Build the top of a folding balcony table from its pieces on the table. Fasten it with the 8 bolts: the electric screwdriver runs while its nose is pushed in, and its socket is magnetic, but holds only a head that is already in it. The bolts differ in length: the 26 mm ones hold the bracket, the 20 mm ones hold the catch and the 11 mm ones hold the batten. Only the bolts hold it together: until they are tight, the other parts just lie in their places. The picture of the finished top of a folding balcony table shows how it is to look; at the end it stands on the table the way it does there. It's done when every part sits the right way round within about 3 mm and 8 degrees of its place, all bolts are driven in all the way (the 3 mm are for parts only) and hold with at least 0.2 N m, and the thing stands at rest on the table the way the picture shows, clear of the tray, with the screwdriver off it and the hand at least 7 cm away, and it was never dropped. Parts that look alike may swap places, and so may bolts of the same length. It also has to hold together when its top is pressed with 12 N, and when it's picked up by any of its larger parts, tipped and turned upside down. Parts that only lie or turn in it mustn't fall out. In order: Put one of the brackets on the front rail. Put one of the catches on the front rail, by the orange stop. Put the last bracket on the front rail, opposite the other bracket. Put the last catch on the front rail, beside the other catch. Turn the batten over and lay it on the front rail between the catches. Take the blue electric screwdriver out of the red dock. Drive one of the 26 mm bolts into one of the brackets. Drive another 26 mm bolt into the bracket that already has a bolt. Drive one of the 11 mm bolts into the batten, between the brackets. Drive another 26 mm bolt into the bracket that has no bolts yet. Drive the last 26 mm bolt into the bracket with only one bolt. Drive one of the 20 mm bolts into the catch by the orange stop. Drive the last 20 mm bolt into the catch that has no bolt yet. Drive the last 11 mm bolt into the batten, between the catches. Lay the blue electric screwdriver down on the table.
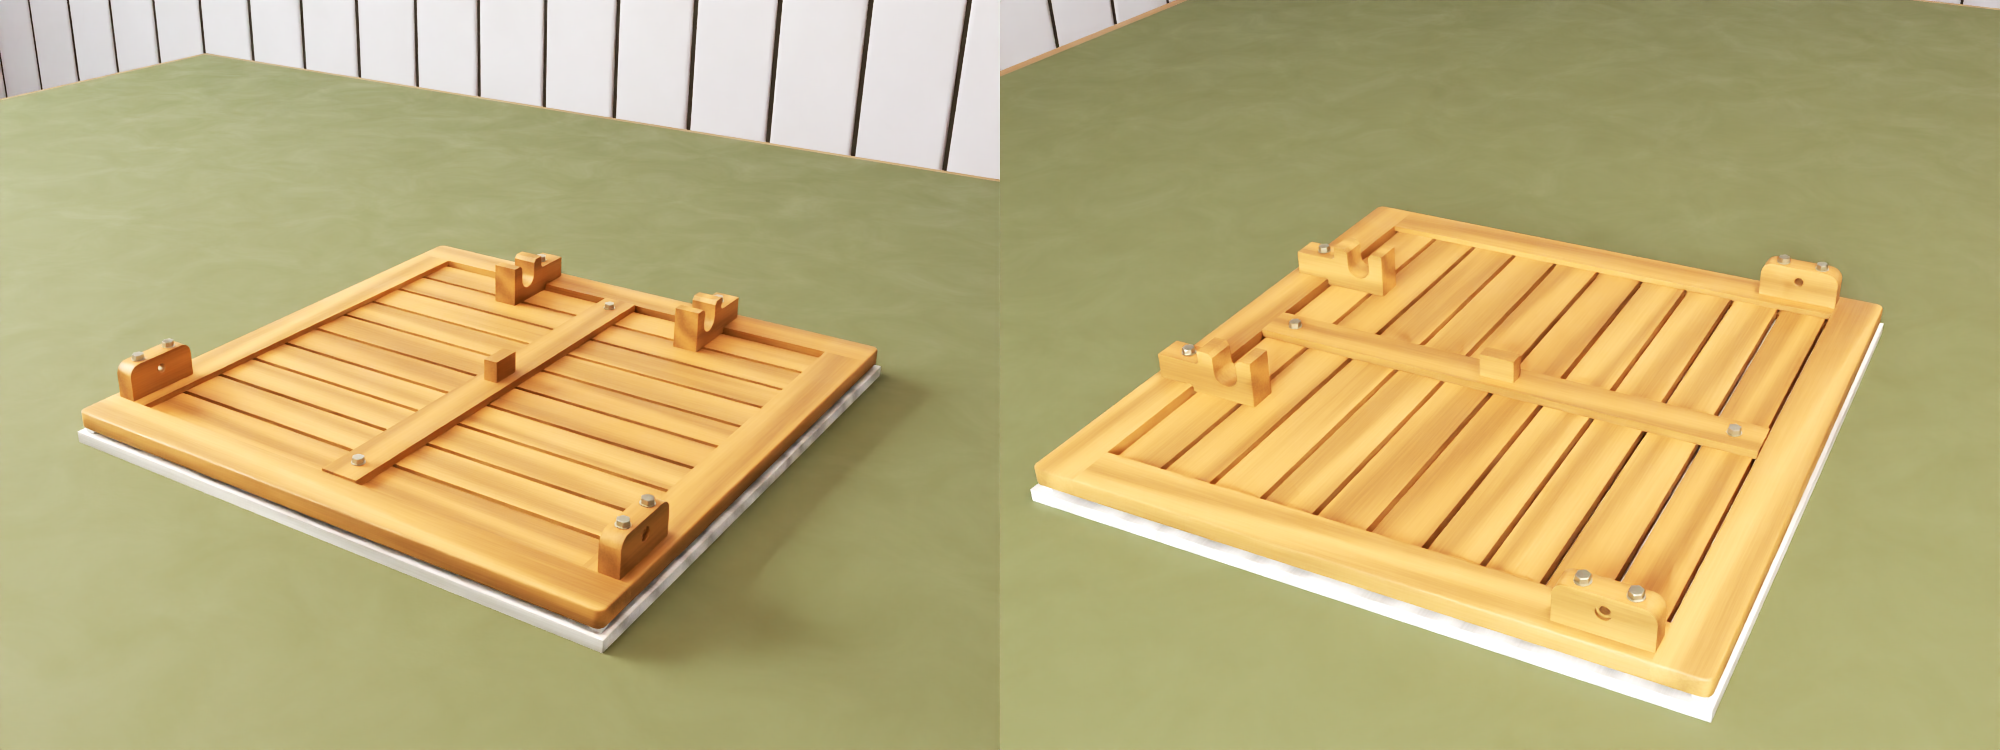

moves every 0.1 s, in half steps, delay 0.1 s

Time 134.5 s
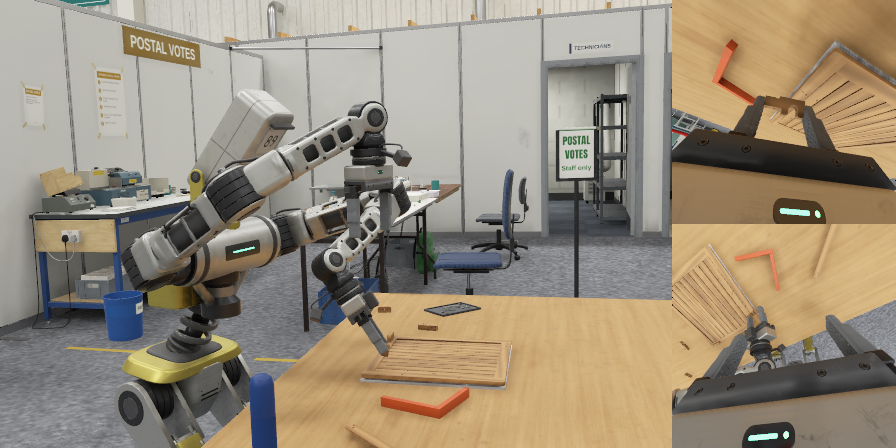C507 R515545586500600500447500415110e454522563 L524614620556581482514512598052e532537682

L537526542511518476500
L532530533508514481500
L521532518507508487500
L511528508503504493500
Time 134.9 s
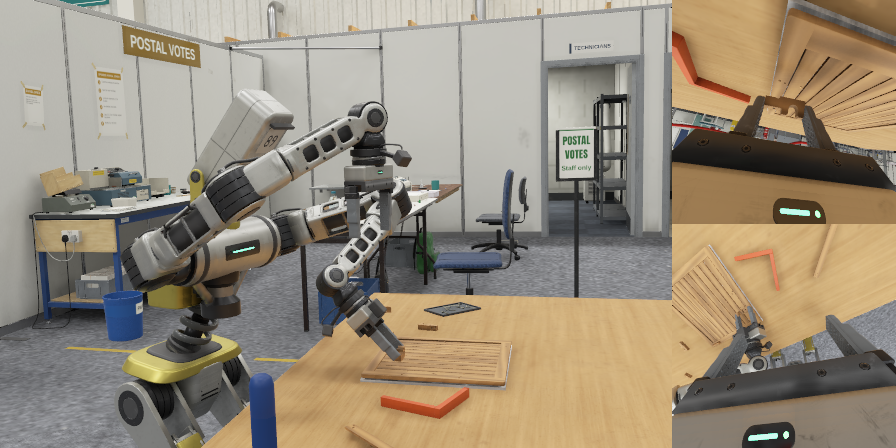C507 R515545586500600500447500415110e454522563 L531620628566572480527501596052e533540684

L506520501
L504514501
hold
hold
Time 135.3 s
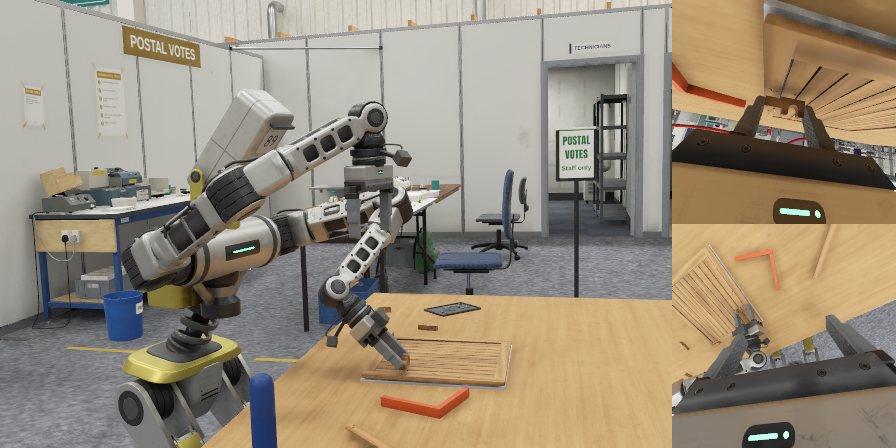C507 R515545586500600500447500415110e454522563 L532624628568571480528500596052e533542683

hold
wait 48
L500502498
hold
L500504500
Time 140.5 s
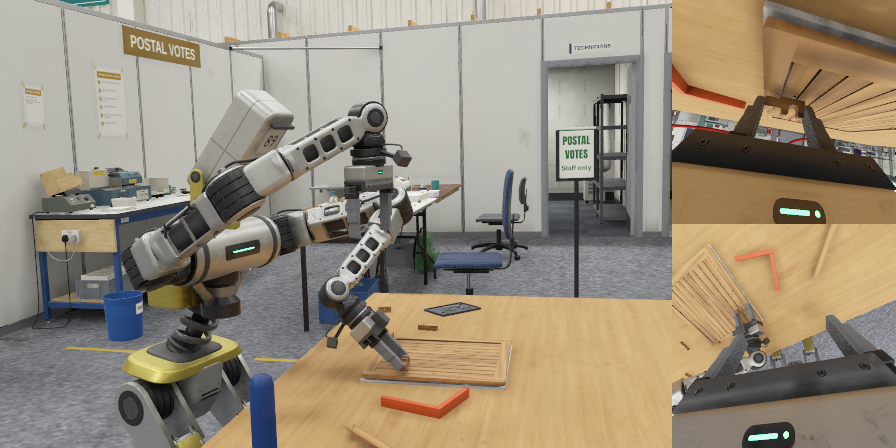C507 R515545586500600500447500415110e454522563 L532624628568571480528500596052e533542683

L500506500
L502508500
L502508498
L500506498
